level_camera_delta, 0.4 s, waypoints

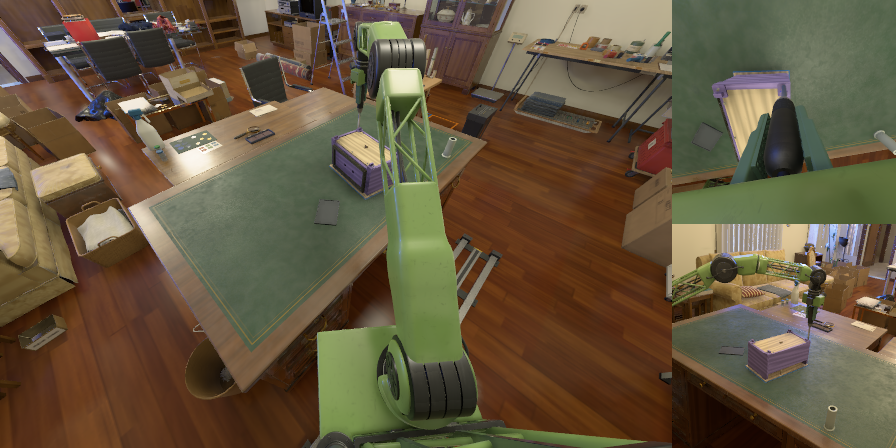R 116 441 1118, 0 100 1, 68 0 73, 30. Base. Head -5 50. Camera 737, 0 77 64, 100 0 0

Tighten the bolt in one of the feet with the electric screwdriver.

R500505500499500500490
